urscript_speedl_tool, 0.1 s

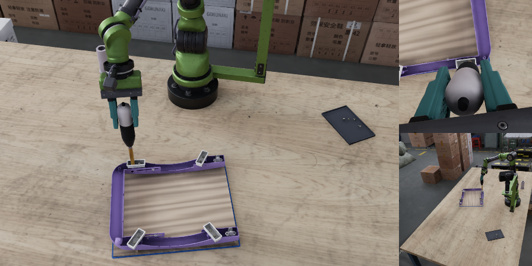R -181 747 776, 3 95 -31, -99 0 -12, 38. Camera 961, 0 71 70, 100 0 0

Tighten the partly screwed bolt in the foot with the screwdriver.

speedl(in_tool([0.009, -0.005, -0.019, 0.00, 0.00, 0.00]), a=5)
rq_move(255)
